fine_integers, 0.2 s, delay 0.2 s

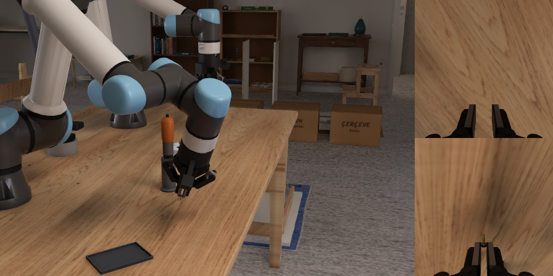R 556 -409 78, -35 34 -88, -93 -22 28, 6. L 446 260 171, 1 1 -100, 87 -50 0, 18. Camera 911 -1527 524, -25 93 -27, 97 26 0
55575,-40869,7816,-23035,19343,7702,587,44638,25950,17115,-27176,-15735,-170,1799

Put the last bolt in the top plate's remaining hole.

59256,-31816,8818,-23116,16827,10200,379,44640,25944,17110,-27195,-15742,-155,1800
